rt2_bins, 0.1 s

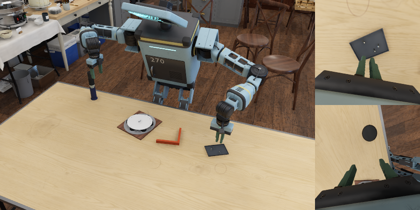R 304 -390 227, 0 0 -100, -100 9 0, 68. L 442 444 55, 1 -1 -100, -10 -99 0, 13. Base. Camera 1605 540 1090, -76 -30 -58, -37 93 0

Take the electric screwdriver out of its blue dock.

0 122 112 128 128 128 147 86 128 128 128 128 128 128 226 128 128 128
